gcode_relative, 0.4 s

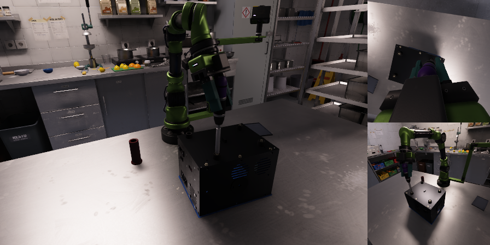R 479 -77 344, 39 13 -91, 34 -94 1, 35. Camera 886 -369 524, -83 38 -42, 43 90 -3

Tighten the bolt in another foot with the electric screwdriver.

G91 G1 X-0.6 Y-0.5 Z-1.9 A0.0 B0.0 C0.0 S0.2
